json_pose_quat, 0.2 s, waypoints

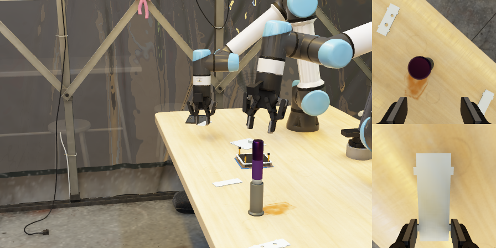R 558 -330 92, 1 11 -99, -86 52 5, 39. L 527 366 260, 18 13 -97, 66 -75 3, 61. Camera 979 1712 656, -16 -95 -27, -99 17 -1
{"right": {"position": [0.558, -0.330, 0.092], "rotation": [0.030, -0.490, 0.870, 0.044], "gripper": 0.039}, "left": {"position": [0.527, 0.366, 0.260], "rotation": [0.028, -0.929, -0.353, -0.110], "gripper": 0.061}}

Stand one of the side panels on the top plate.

{"right": {"position": [0.536, -0.288, 0.112], "rotation": [0.049, -0.405, 0.907, 0.106], "gripper": 0.032}, "left": {"position": [0.512, 0.319, 0.259], "rotation": [-0.020, -0.945, -0.317, -0.080], "gripper": 0.053}}
